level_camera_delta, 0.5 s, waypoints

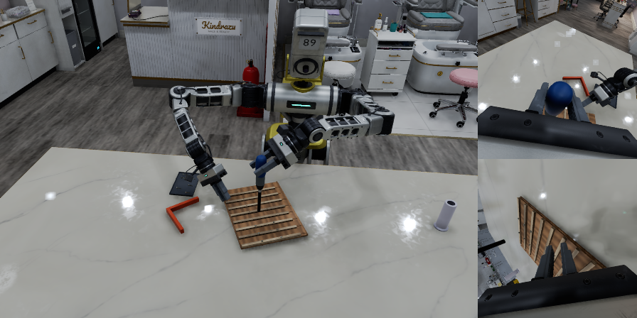R -48 880 1033, 51 75 -42, -61 66 43, 14. L 57 664 918, -82 53 -23, -27 0 96, 34. Base. Camera 940, 0 57 82, 100 0 0

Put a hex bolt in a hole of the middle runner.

R426501564553531465500 L500500500500500500466 B500500500
